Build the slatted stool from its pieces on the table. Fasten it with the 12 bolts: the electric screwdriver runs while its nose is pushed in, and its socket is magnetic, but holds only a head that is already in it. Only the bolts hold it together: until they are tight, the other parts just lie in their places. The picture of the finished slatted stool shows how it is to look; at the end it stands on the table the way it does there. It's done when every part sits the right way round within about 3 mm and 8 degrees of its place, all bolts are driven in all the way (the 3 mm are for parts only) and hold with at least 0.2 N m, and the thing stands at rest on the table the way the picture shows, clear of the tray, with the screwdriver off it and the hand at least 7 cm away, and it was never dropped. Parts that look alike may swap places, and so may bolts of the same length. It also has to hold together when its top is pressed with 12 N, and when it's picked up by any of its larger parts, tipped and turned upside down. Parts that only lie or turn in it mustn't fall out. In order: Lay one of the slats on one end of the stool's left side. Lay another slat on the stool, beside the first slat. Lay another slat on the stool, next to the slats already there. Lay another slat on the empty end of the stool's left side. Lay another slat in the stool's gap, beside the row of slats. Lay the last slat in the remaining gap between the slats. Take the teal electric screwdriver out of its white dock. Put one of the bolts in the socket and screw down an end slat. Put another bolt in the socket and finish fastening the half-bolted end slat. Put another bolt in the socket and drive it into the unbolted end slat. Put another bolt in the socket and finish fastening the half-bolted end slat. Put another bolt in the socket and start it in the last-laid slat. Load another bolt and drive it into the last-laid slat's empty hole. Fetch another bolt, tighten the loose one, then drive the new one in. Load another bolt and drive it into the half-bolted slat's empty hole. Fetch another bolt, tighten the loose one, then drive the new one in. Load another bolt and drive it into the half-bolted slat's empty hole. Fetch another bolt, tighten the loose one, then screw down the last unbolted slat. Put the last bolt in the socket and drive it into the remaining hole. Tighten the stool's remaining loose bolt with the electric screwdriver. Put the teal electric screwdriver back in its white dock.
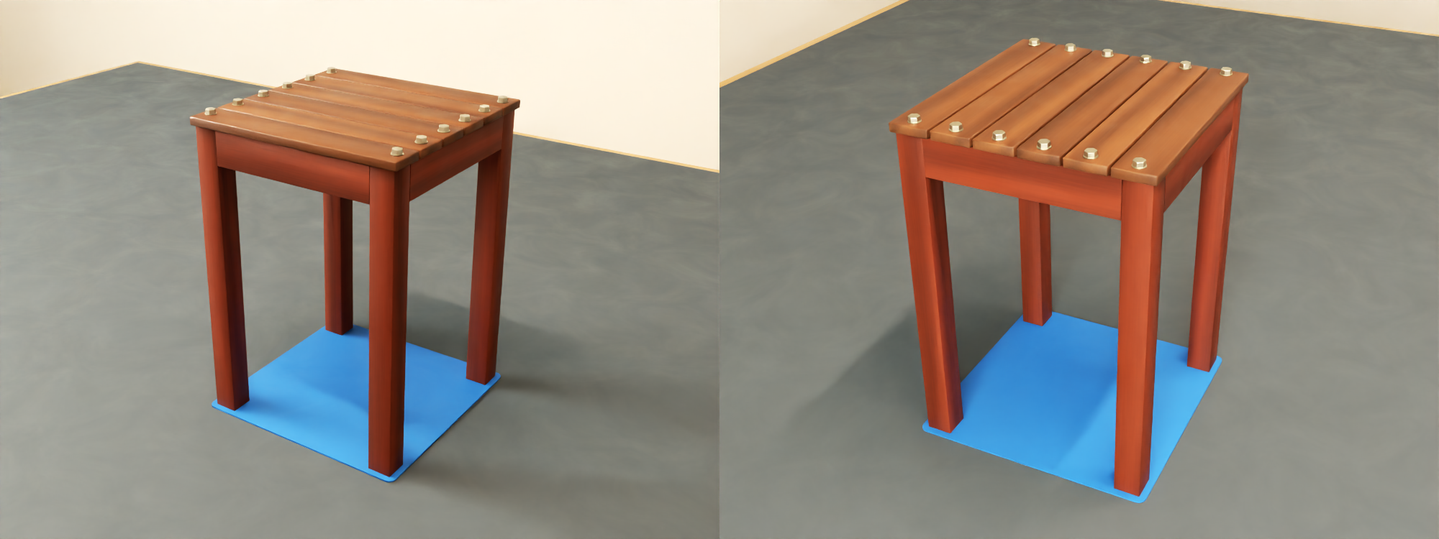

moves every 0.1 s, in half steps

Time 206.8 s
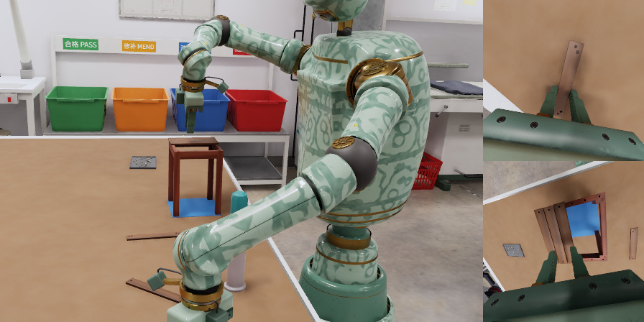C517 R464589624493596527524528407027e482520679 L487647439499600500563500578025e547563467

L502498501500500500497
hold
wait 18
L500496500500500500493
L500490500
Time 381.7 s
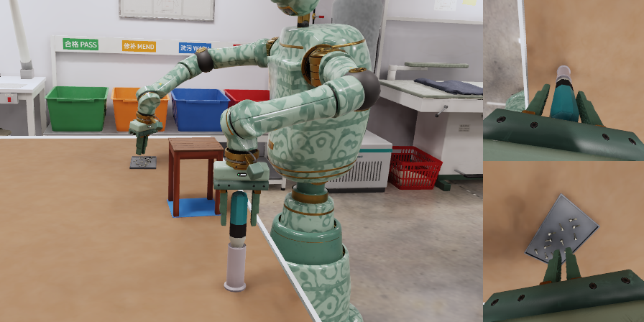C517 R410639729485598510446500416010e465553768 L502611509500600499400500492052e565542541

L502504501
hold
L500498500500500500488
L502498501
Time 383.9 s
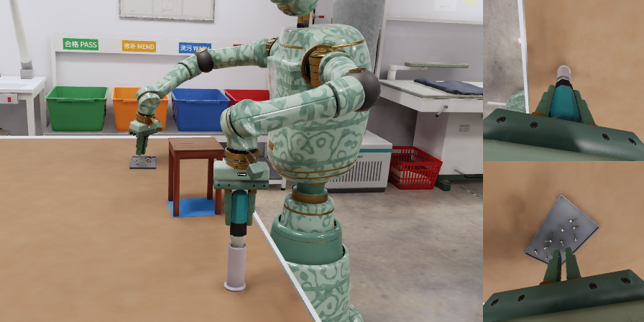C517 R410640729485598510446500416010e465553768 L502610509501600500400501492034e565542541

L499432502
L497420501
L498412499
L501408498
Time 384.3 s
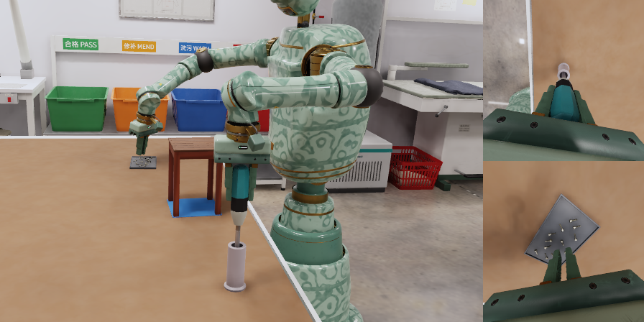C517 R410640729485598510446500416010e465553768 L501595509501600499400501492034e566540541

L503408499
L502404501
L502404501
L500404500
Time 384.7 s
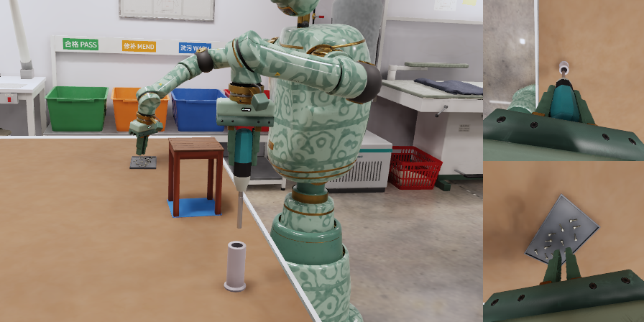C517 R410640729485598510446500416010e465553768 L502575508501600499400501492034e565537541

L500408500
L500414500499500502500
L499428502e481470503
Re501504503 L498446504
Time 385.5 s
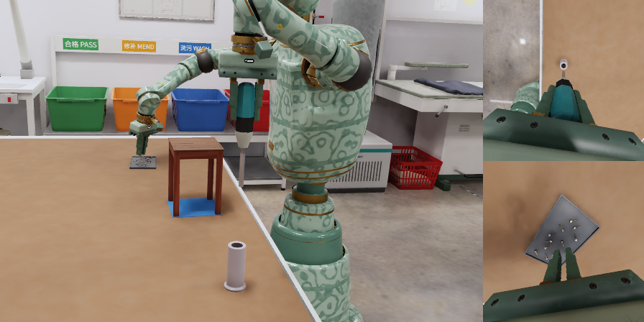C517 R410640729485598510446501416010e465553768 L502555508500600499400500492034e559531542

Le502490501
hold
hold
hold
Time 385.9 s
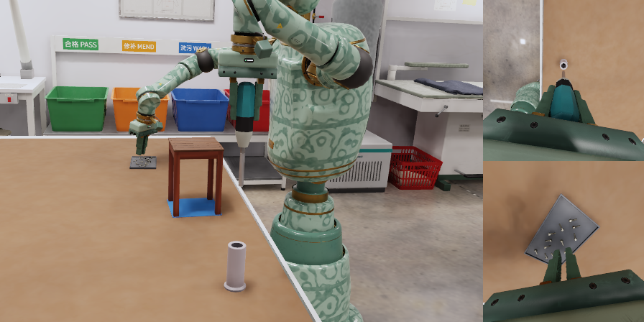C517 R410640729485598510446500416010e465553768 L502555508500600499400500492034e559530542

hold
hold
hold
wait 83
R500500500
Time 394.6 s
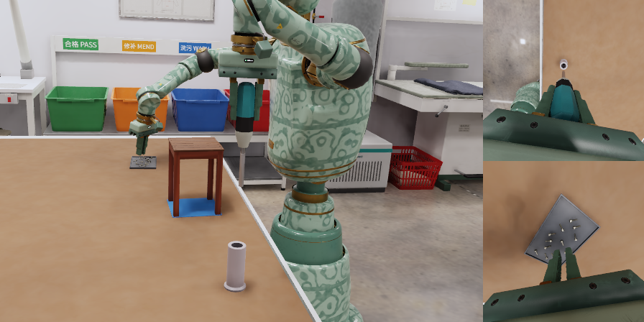C517 R410640729485598510446500416010e465553768 L502555508500600499400500492034e560530542

R500506500500502500500
R499514502
R500522504498504499500
R500526504
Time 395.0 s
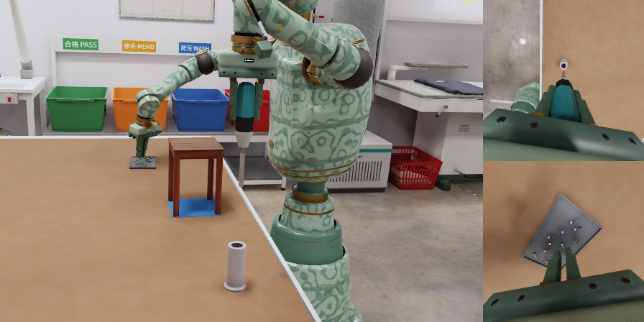C517 R409643729486599509444500417010e465555767 L502555508500600499400500492034e560530542

R498522504499502502500
R499518502
R497512501
R499508502
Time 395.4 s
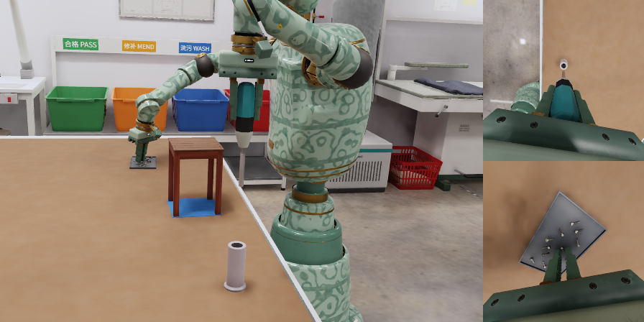C517 R409647729485598509444500417010e465557766 L502555508500600499400500492034e560530542

hold
hold
R500498500
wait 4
R502500501
hold
hold
R499500502
hold
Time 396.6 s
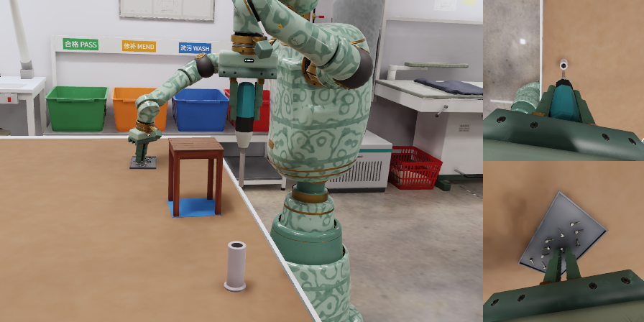C517 R409647729485598509444499417010e465558765 L502555508500600499400500492034e560530542

hold
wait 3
R502500501500500500490
hold
hold
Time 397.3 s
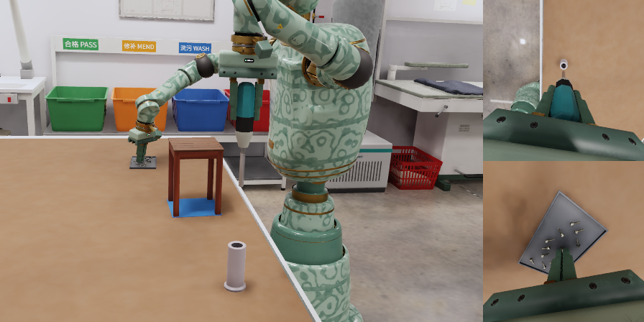C517 R409647729485598510444500417001e465558765 L502555508500600499400500492034e560530542

hold
hold
hold
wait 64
R500494500 L497496512500504500500
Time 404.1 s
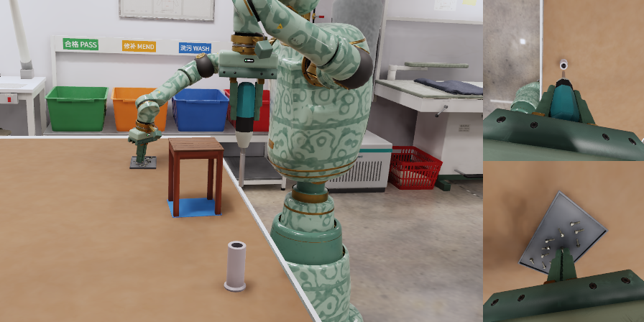C517 R409647729485598510444500417002e465558765 L502555508500600499400500492034e560530542

R503486499 L490496528500510500500
R503468497498502499500 L479494552500518500500e504494502
R506452492496502498500 L469492574500528500500
R510440478490506498500 L460490589500534500500e495482502
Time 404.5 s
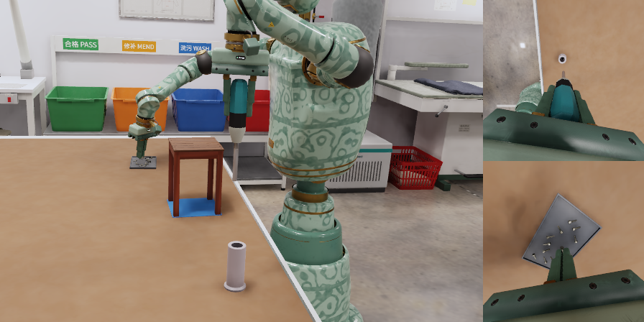C517 R409641728486599508443499418002e465554767 L498554518500600499400500505034e560529542

R518442460481510494500e503480523 L456494597501536498500
R522442436469516491500 L455494600502538501500e476484505
R531454415460520486500 L452498601502538501500
R529448401452522485500 L452490601502538501500
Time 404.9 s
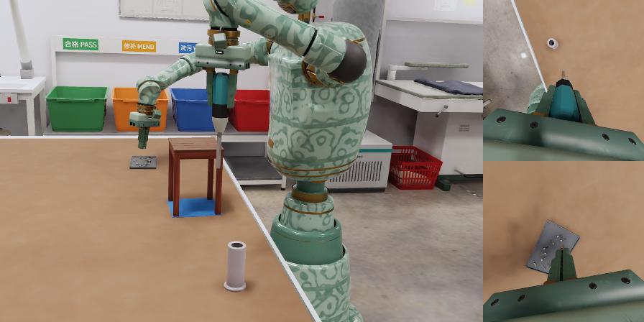C517 R413629716491599490435487426002e466550770 L487553538500600499405500531034e555526542

R534458399451524482500 L458496597500538500500
R532456400452524480500 L456492598500538500500
R534456399453522477500 L457492601500538500500
R537454398452522474500 L455492600502540501500e442480518
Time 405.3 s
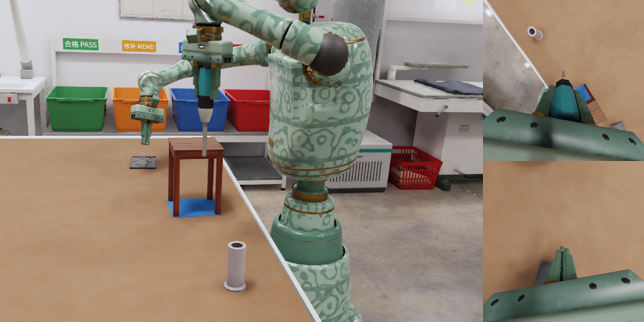C517 R420621695500591459421475444002e467555771 L478553559500600499417501556034e545524544

R536452396453520472500 L453492599502540501500
R533450397454518471500 L451494599500538500500
R533450398455518469500 L451494599500538500500
R534450399456516467500 L454492598502538501500
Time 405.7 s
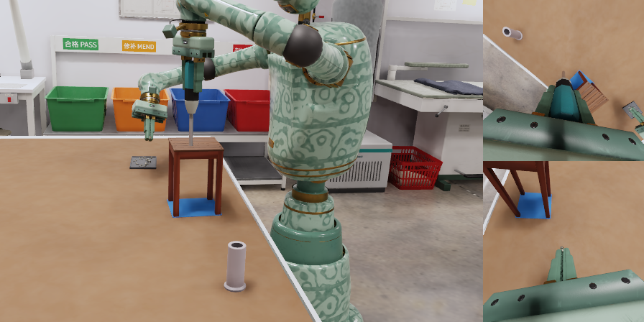C517 R427610673510572432409478464002e468562767 L468552579500600499436501577034e531520550

R535450402457514465500 L456490598502538501500
R536450406458512466500 L457492599502538501500
R536452411460512467500 L457494601500538500500
R528460429467510472500 L454494602500538500500
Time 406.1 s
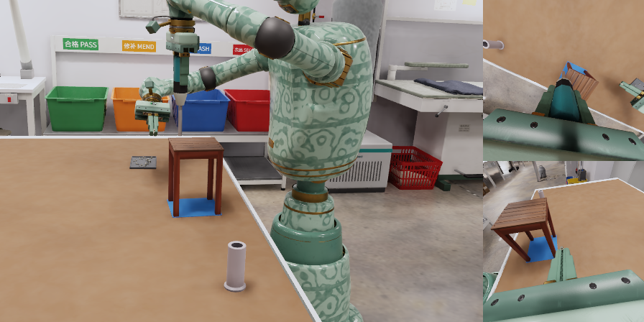C517 R434600654517546413403493477002e469571759 L459551600501600499459501591034e516517560

R518472451477506479500 L453494604502540501500
R510484474488502488500 L454494602502540501500
R505494489 L453494599501538503500
L453494599501538503500
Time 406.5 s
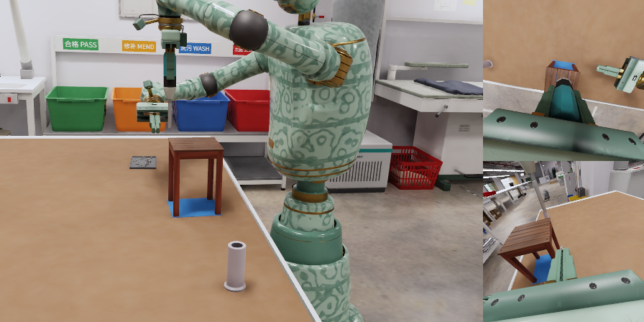C517 R437596647519535408402501480002e470575755 L449551621501600499486501599034e502514575

L457492601502538501500
L456492597502538501500
L457494590501536503500
L465494572501528503500
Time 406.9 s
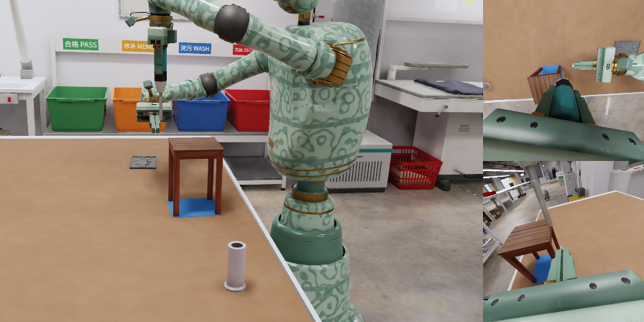C517 R437596647519535408402501480002e470575755 L440551641501600500513500599034e492512593

L475494550499520502500
L488494527
L496496509501504503500
hold
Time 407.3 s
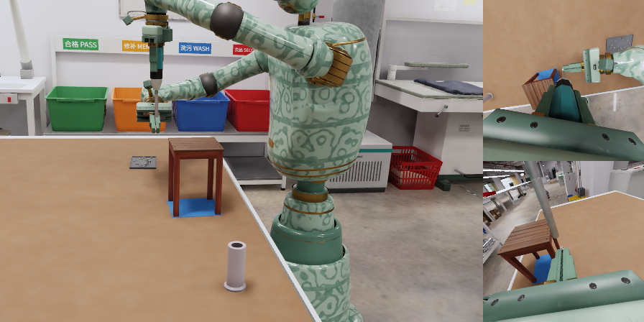C517 R437596647519535408402501480002e470575755 L437550648500600500522500597034e490511601

hold
L502496501
hold
hold
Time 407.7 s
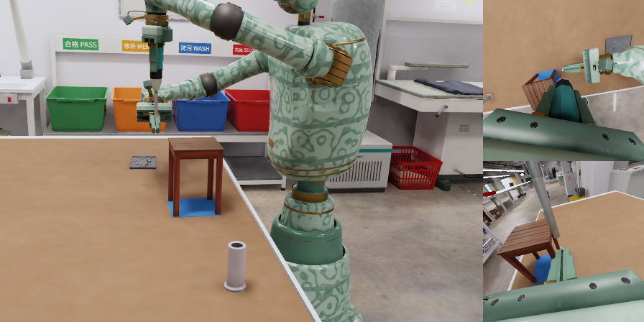C517 R437596647519535408402501480002e470575755 L437550648500600500523500597034e490511601

hold
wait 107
L503506499
L503518499
L502526496
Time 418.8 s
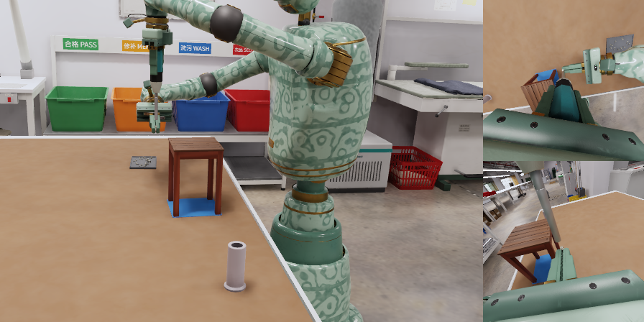C517 R437596647519535408402501480002e470575755 L437553648500600500523500597034e490512600

L502526496
L501520498
R502496501 L502510501
hold
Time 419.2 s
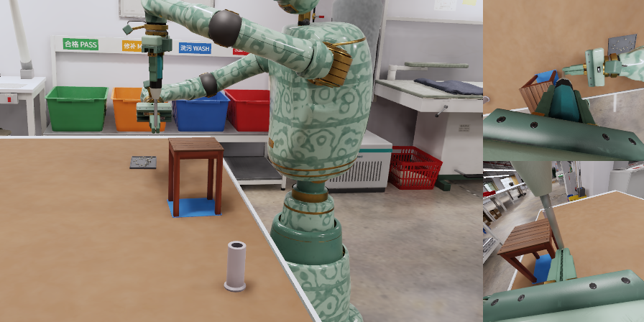C517 R437597647519535408402501480002e470575755 L436557647500600500522500597034e489515599

R502496501
L503498499
hold
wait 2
R502496501497500501500
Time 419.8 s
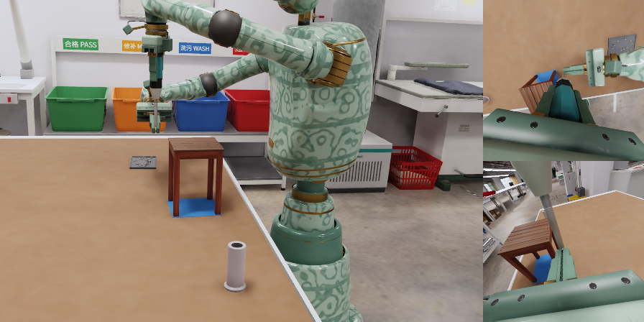C517 R437596647519535408402501480002e470575755 L437557647500600500522500597034e489515598

hold
hold
hold
L501498498
hold
